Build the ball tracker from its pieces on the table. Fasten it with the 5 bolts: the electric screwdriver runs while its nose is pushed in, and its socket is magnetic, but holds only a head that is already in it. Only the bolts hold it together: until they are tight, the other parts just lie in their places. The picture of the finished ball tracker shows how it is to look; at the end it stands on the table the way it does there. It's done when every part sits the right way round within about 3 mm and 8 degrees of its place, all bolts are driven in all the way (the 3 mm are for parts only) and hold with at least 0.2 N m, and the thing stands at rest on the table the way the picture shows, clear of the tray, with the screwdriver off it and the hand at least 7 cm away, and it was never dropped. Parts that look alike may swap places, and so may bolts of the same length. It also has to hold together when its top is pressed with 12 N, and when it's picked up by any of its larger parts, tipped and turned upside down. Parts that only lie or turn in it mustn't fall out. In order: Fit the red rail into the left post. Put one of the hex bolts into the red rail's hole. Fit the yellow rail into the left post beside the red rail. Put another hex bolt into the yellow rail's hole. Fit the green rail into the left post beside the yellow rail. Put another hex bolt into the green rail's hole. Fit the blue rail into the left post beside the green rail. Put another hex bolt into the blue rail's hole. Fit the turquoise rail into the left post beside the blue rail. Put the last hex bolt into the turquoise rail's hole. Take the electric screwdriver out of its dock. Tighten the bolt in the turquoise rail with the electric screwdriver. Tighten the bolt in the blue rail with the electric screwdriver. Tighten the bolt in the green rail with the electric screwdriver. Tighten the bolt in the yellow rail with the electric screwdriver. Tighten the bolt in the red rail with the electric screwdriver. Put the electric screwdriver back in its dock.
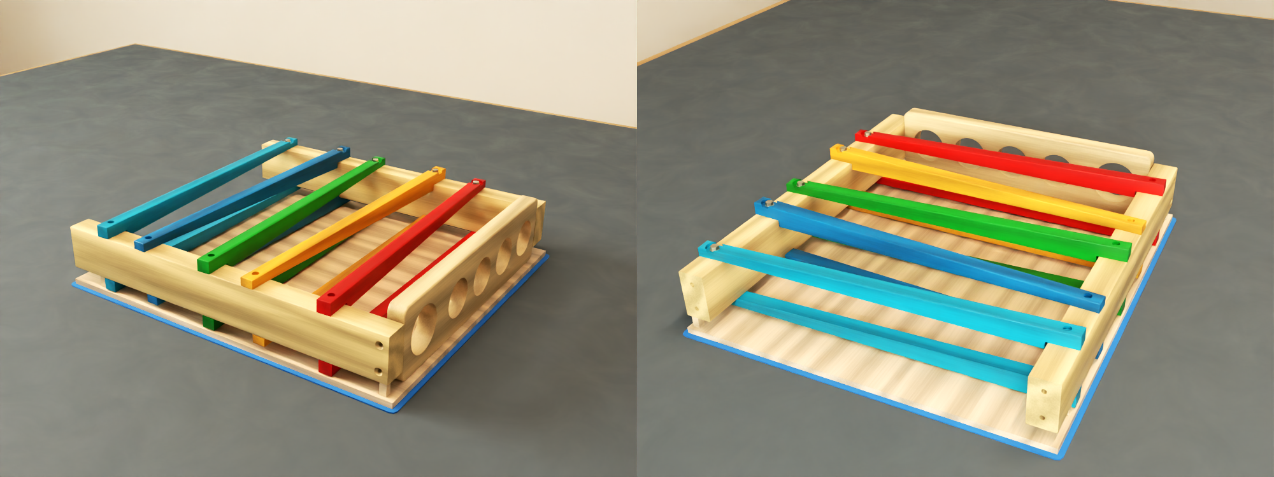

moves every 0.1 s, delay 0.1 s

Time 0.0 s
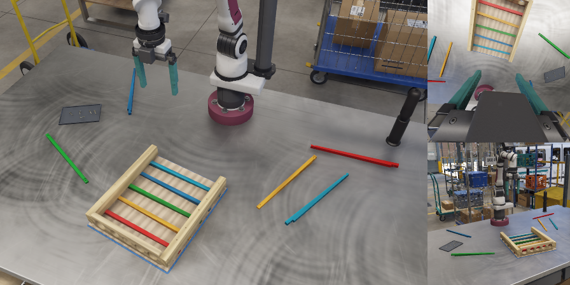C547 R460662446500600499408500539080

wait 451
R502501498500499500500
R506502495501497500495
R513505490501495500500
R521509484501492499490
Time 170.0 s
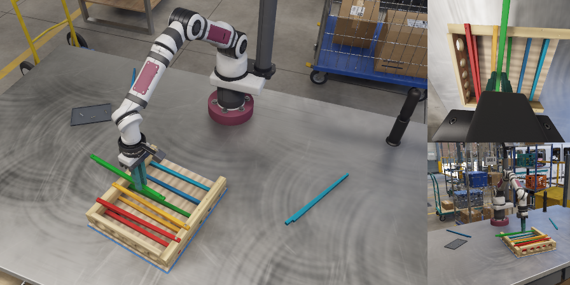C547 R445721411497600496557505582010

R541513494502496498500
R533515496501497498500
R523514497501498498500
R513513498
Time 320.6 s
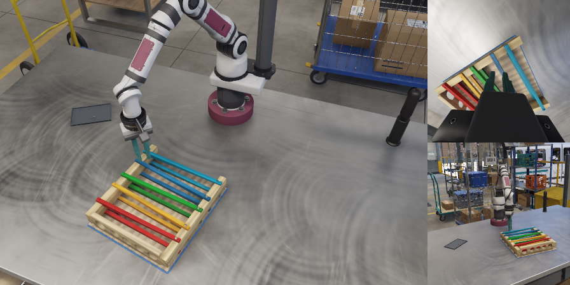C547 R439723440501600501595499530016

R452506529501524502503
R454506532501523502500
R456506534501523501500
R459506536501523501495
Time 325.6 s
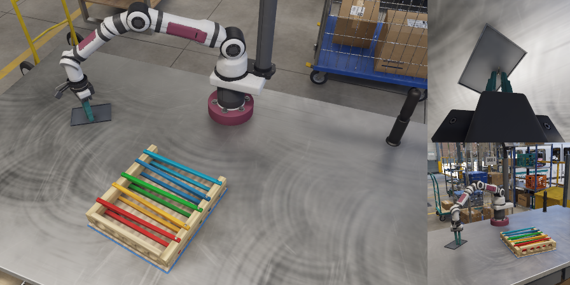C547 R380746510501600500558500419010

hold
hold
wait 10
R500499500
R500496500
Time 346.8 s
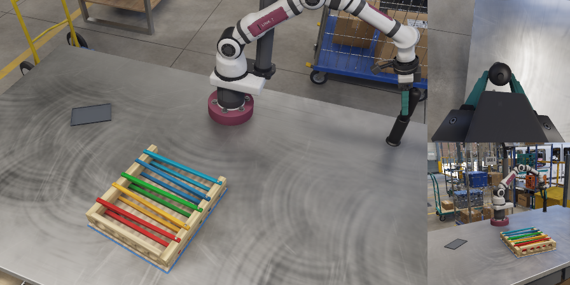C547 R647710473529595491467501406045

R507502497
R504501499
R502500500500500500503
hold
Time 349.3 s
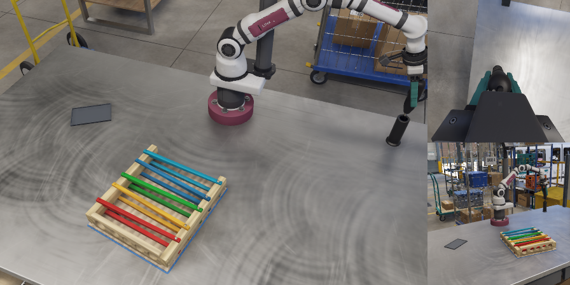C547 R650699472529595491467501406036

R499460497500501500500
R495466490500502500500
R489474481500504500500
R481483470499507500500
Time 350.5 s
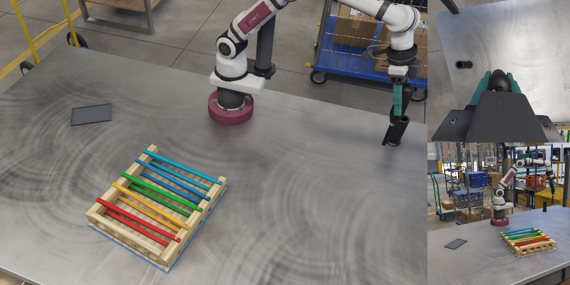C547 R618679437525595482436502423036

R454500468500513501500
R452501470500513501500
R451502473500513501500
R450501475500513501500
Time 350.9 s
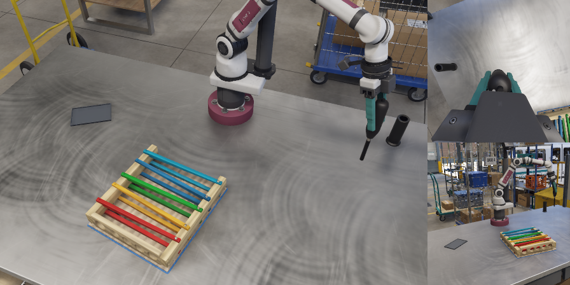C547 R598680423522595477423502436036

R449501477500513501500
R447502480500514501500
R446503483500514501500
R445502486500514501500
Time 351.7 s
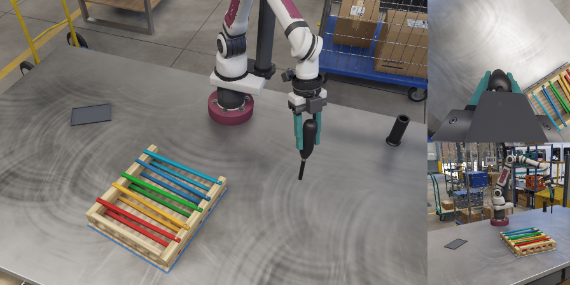C547 R551682410512595470404503472036

R444504500500515502500
R444504504500515502500
R445505508500515501500
R447505511500515501500
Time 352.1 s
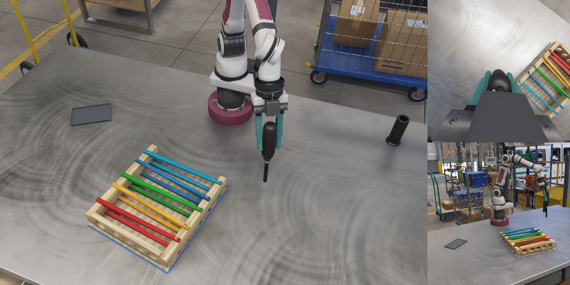C547 R527684411504595468400502494036

R450505512500515501500
R453507513501514501500
R459508513501512501500
R469509511500510501500
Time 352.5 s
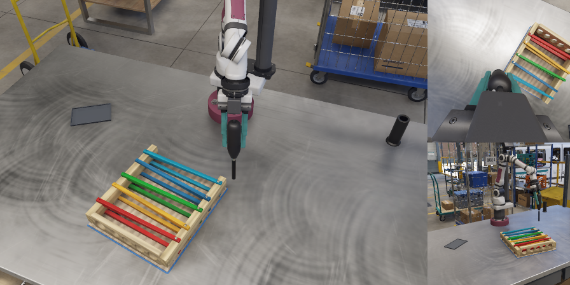C547 R506687417498595468401503515036

R478510509500508501500
R487510506
R494509503501502500500
R497507501
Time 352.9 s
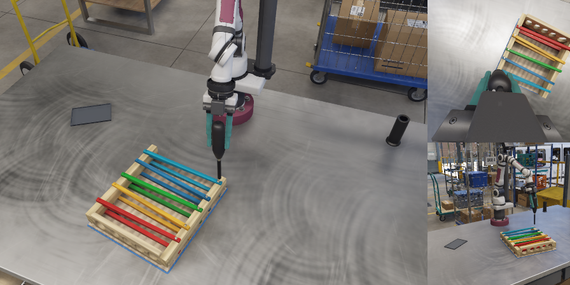C547 R498691420494595469403502523036

R499504500
R500501500
hold
hold
hold
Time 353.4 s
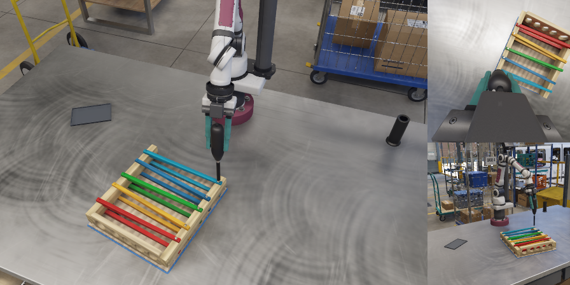C547 R497693421494595469403502524036

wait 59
R500500500
R500501501
R499502501
R499502501
R499502501
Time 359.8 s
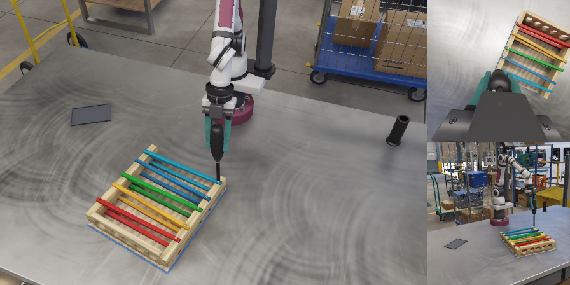C547 R497694421494595469403502524036

R500501500
R500501500
R500501500
R500501501
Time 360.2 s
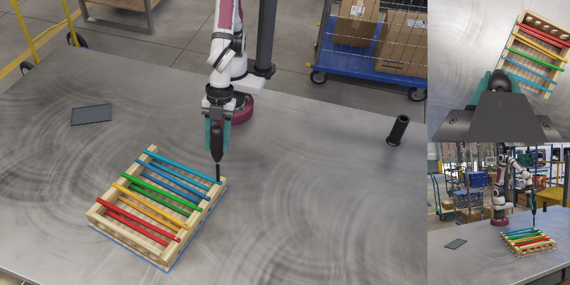C547 R497695421494595469403502524036

R501501501
R501502501500500500500
hold
R500503501
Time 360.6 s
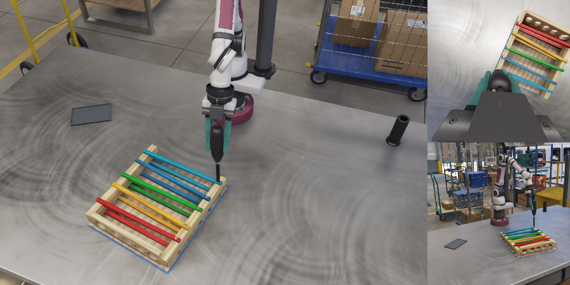C547 R497695421494595468403502524036

hold
R500502500
R500502500
hold
R500502500
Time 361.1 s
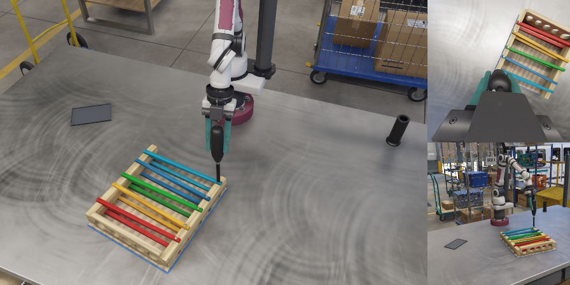C547 R497696421494595469403502524036

hold
R500502500
R500503500
hold
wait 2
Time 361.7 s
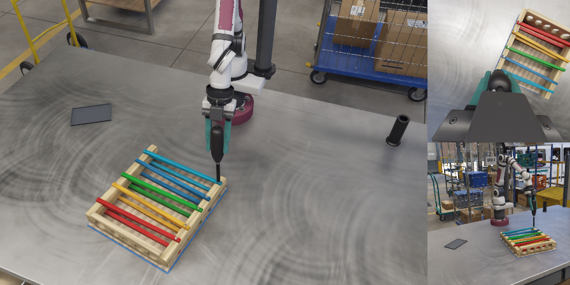C547 R497696421494595469403502524036

hold
R500503500
hold
hold
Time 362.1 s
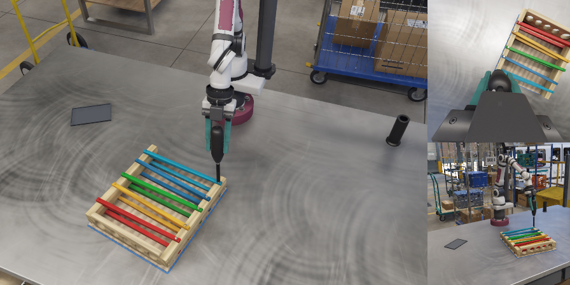C547 R497696421494595469403502524036

hold
hold
hold
hold
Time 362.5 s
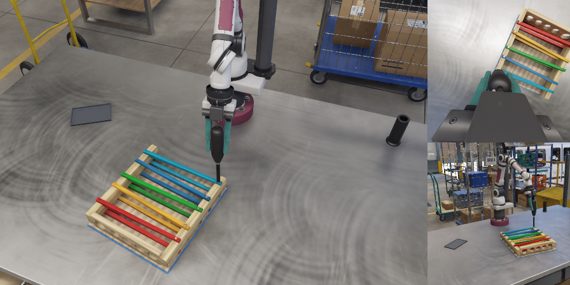C547 R497696421494595469403502524036

R500502499
hold
hold
R500502500
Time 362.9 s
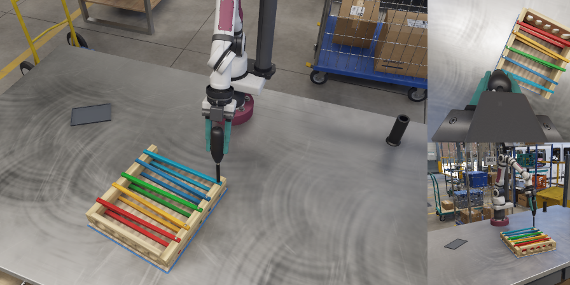C547 R497696421494595469403502524036

hold
hold
R500502500
hold
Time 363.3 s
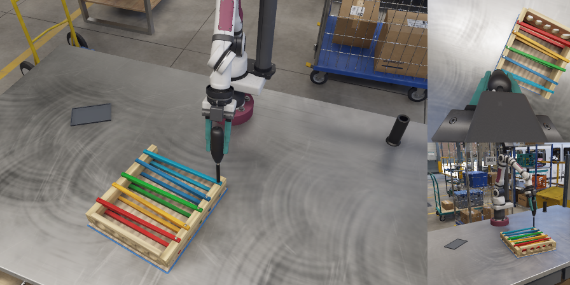C547 R497697421494595469403502524036

R500503500
hold
hold
hold
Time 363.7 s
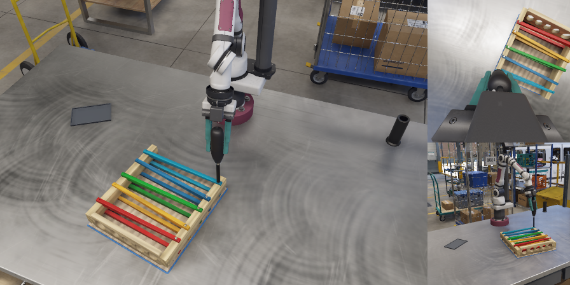C547 R497697421494595469403502524036

hold
R500503500
hold
hold
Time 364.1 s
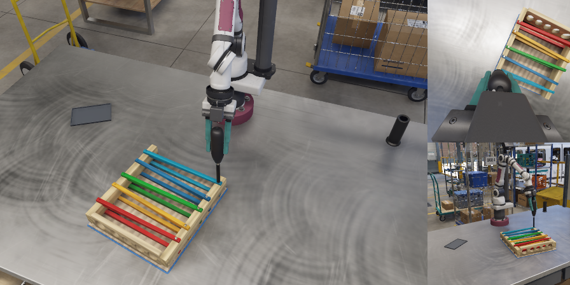C547 R497697421494595469403502524036

hold
hold
R500503500
hold
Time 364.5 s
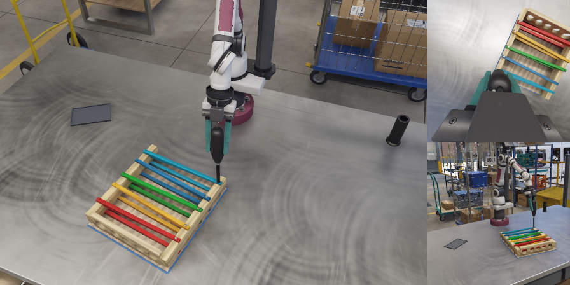C547 R497697421494595469403502524036

hold
hold
R500503500
hold
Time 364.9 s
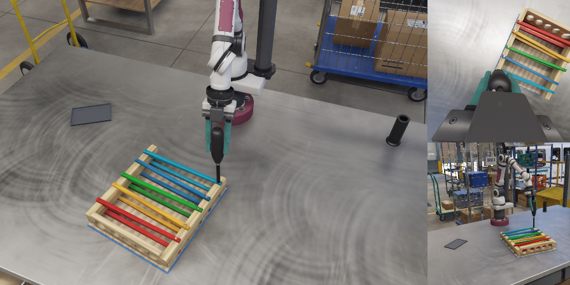C547 R497697421494595469403502524036

hold
hold
hold
hold
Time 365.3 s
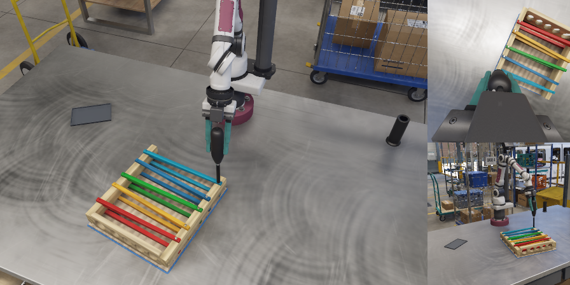C547 R497697421494595469403502524036

R500503500
hold
hold
hold
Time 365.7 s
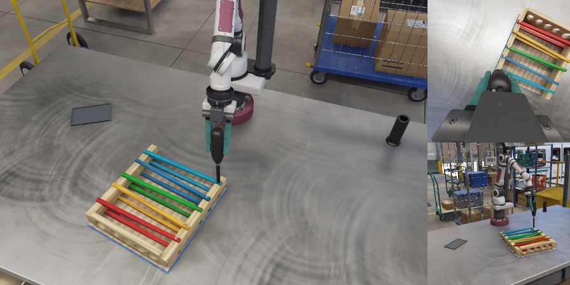C547 R497698421494595469403502524036

hold
hold
R500503500
hold
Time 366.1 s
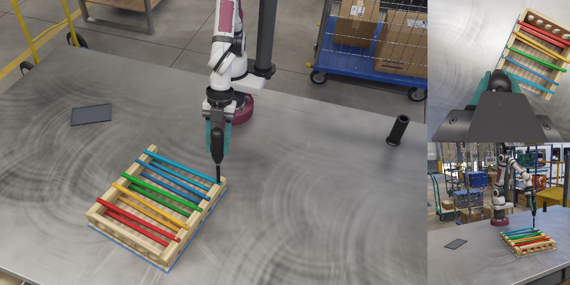C547 R497698421495595469403502523035

hold
hold
R500503500
hold
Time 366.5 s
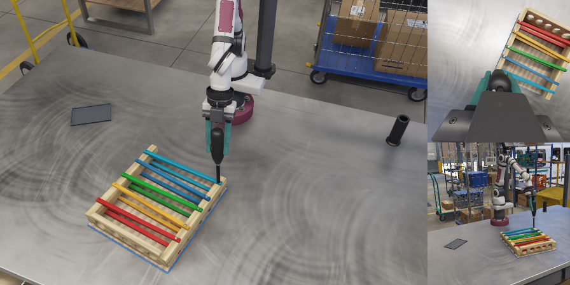C547 R497698421494595469403502524035

hold
R500503500
hold
R500504500
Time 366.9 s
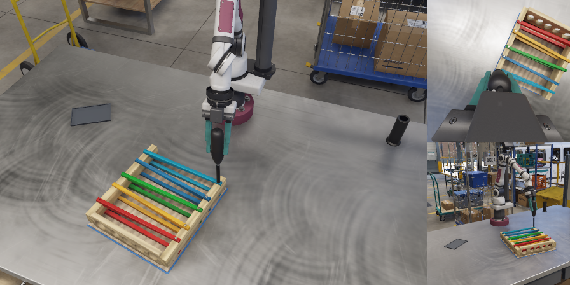C547 R497698421494595469403502524035

hold
hold
hold
hold
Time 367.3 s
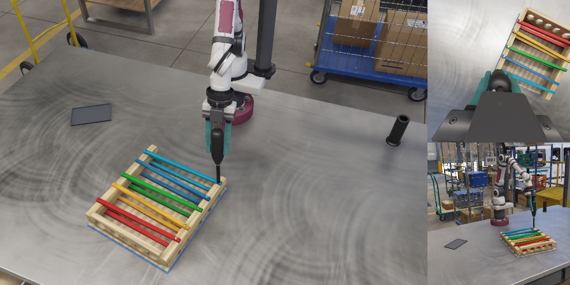C547 R497698421494595469403502524035

hold
hold
hold
hold
hold
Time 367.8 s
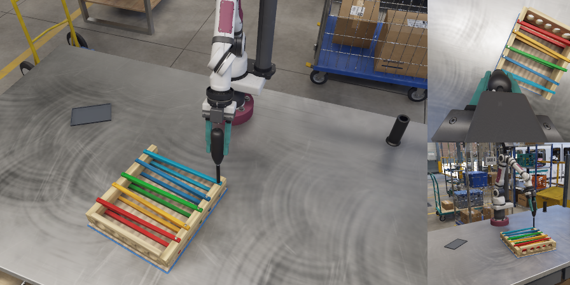C547 R497698421494595469403502524035

hold
hold
hold
hold
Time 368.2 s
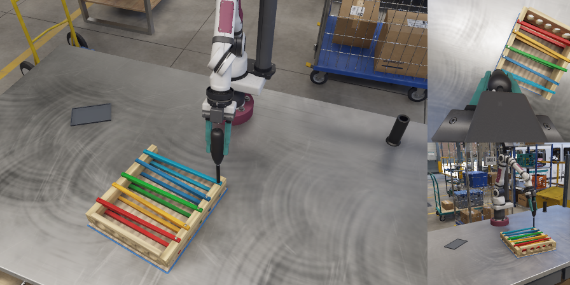C547 R497698421494595469403502524035

hold
hold
hold
hold
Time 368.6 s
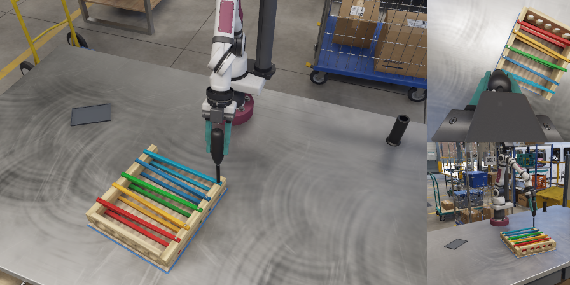C547 R497698421494595469403502524035

hold
hold
hold
hold
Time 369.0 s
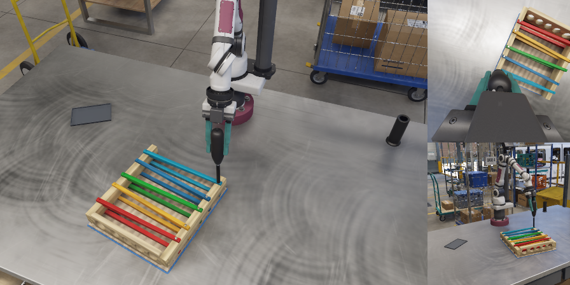C547 R497698421494595469403502524035

hold
hold
hold
hold
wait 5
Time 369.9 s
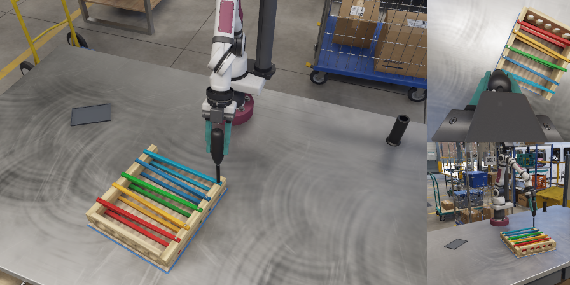C547 R497698421494595469403502524035

hold
hold
hold
hold
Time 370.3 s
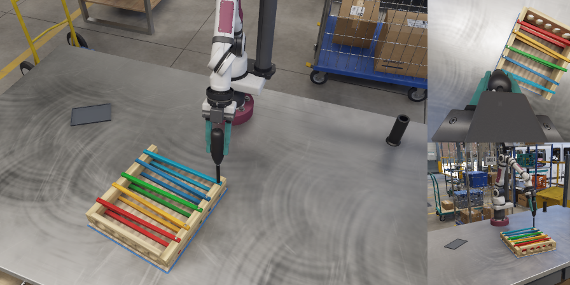C547 R497698421494595469403502524035

hold
hold
hold
hold
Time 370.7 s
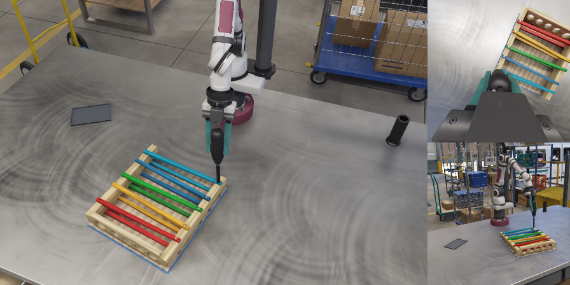C547 R497698421494595469403502524035

hold
hold
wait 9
R500501500
R500498500
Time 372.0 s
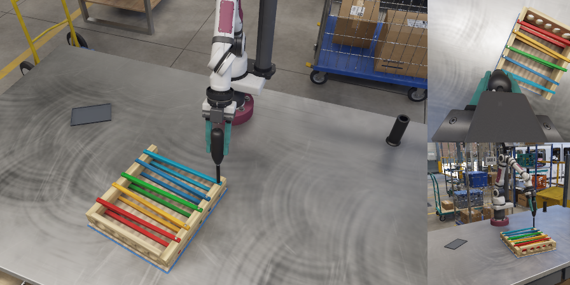C547 R497698421494595469403502524035

R500495500
R499491499
R496487494
R493487488
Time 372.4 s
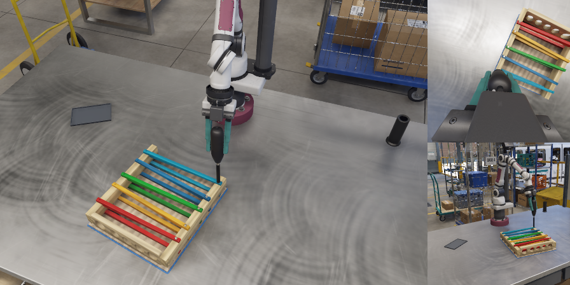C547 R497696421494595469403502524035

R490491481
R487495477
R486498477
R488500480
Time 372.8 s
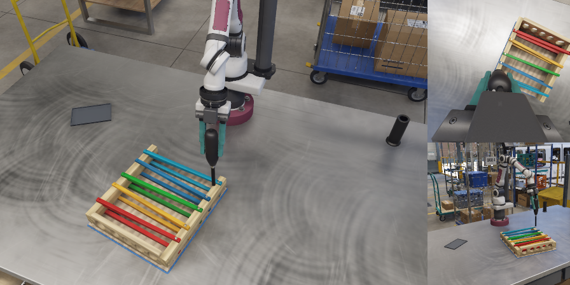C547 R493692414495595470403502524035

R491500486
R495500492
R498500496
hold
